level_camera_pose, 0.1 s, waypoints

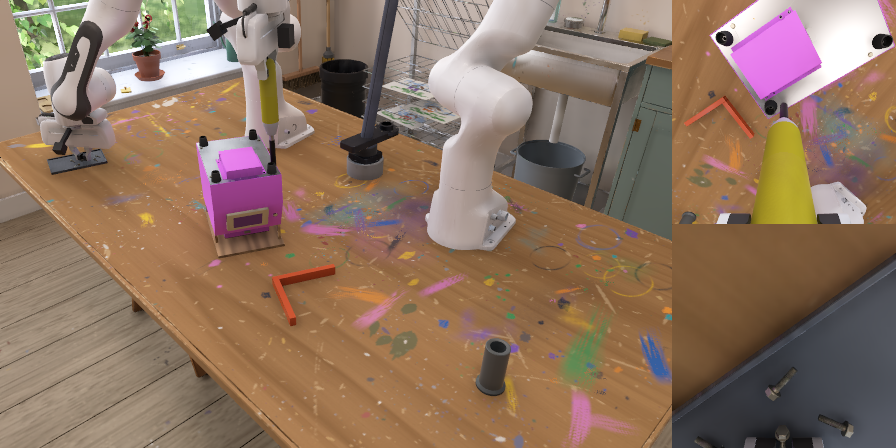R -717 719 1484, 0 100 0, -99 0 13, 8. L -130 340 1078, 1 100 0, 22 0 98, 34. Camera 735, 0 54 84, 100 0 0
R321680621500600500401500513008 L467585520501600500522500598034

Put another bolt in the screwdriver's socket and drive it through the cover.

R321680621500600500401500512018 L468585520501600500522499598000
